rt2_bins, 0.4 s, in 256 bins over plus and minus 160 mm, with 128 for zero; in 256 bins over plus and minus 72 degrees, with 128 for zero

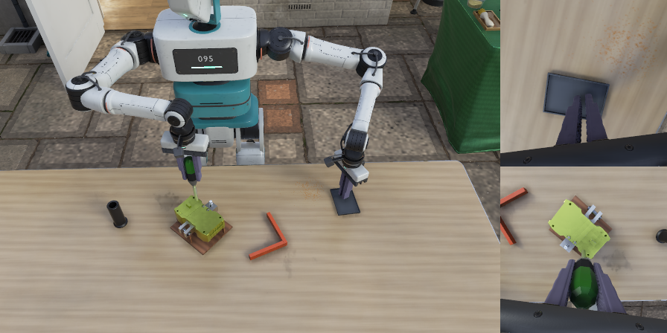R 448 -45 208, -1 0 -100, -16 -99 0, 32. L 389 460 27, 0 0 -100, -90 -44 0, 8. Base. Camera 1278 155 1173, -67 -2 -75, 1 100 -3

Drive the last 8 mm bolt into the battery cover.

0 128 128 128 128 128 128 255 126 127 128 129 128 154 237 128 128 128
